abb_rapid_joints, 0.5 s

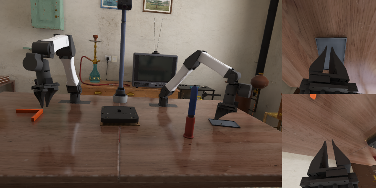R joints -7 28 73 68 78 -48, 471 -343 103, 21 19 -96, -68 74 0, 18. L joints -44 37 77 66 78 18, 368 535 31, 14 -14 -98, -87 45 -19, 13. Camera 1360 -9 386, -97 11 -23, 10 99 7
T_ROB_R: MoveAbsJ [-6.6,27.6,73.3,67.8,77.6,-48.1], vmax, fine, tool0;
T_ROB_R: g_MoveTo 18.2;
T_ROB_L: MoveAbsJ [-44.3,37.0,77.5,65.7,78.5,17.8], vmax, fine, tool0;
T_ROB_L: g_MoveTo 13.4;

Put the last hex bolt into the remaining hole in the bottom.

T_ROB_L: MoveAbsJ [-46.4,37.0,78.4,64.3,78.7,48.0], vmax, fine, tool0;
